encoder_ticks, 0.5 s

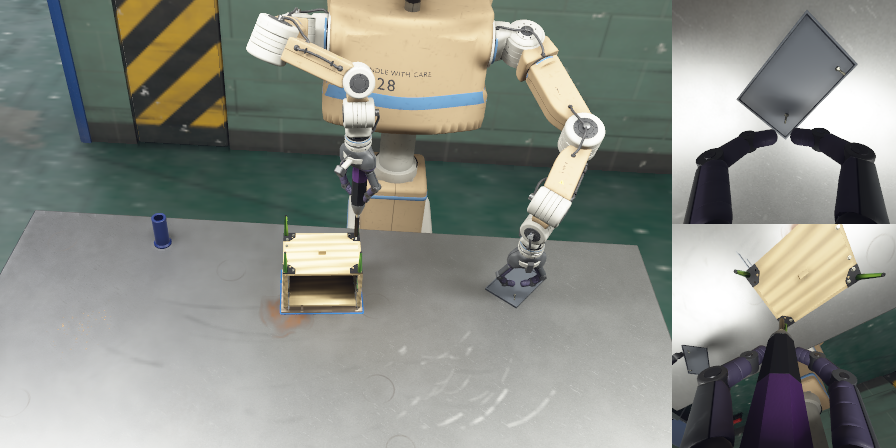R joints 117 11 -112 106 -64 24 -52, 343 -111 291, -6 3 -100, -54 -84 1, 26, tips 0 -26 145, 0 17 146. L joints 69 30 -94 63 -75 -6 36, 391 309 51, -14 0 -99, -6 100 0, 13, tips 0 15 130, 0 -14 130. Torso joints 581. Base. Camera 1726 -138 1416, -75 -1 -66, -4 100 3
3383,2172,772,3253,1315,2323,1456,26,0,-26,145,0,17,146,2828,2388,982,2768,1199,1980,2463,13,0,15,130,0,-14,130,581,0,0,2048

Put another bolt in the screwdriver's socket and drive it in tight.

3279,2196,920,3226,1150,2264,1411,11,0,1,135,0,-21,123,2826,2386,981,2764,1201,1981,2461,12,0,15,130,0,-14,130,582,0,0,2048
